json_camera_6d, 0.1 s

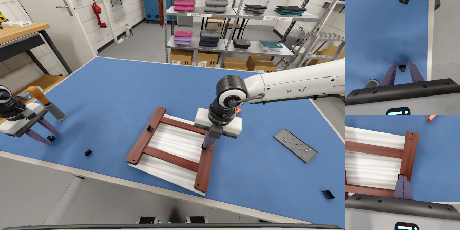R 136 116 484, 0 65 76, 94 26 -22, 0. L -554 108 572, 1 66 75, -15 74 -66, 40. Base. Camera 520, 0 -66 -75
{"right": {"position": [0.136, 0.116, 0.484], "rotation": [0.339, -0.712, 0.615, 0.941, 0.256, -0.222], "gripper": 0.000}, "left": {"position": [-0.554, 0.108, 0.572], "rotation": [0.989, 0.106, -0.101, -0.146, 0.741, -0.655], "gripper": 0.040}, "base": [0.000, 0.000, 0.000]}

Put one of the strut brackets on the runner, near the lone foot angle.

{"right": {"position": [0.135, 0.115, 0.485], "rotation": [0.338, -0.713, 0.614, 0.941, 0.256, -0.221], "gripper": 0.000}, "left": {"position": [-0.554, 0.107, 0.572], "rotation": [0.989, 0.107, -0.101, -0.147, 0.742, -0.654], "gripper": 0.000}, "base": [0.000, 0.000, 0.000]}
